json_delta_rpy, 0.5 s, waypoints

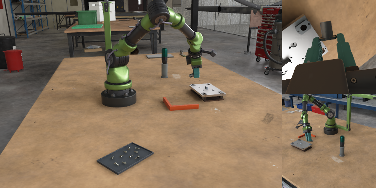R 419 92 854, 23 43 -87, 16 87 47, 29. Camera -70 -1216 1199, 14 94 -32, 99 -15 -2

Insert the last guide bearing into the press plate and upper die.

{"arm": {"position": {"x": 33.6, "y": -9.3, "z": 3.9}, "rotation": {"roll": -9.3, "pitch": -21.5, "yaw": 3.2}, "grip": 0.00}}
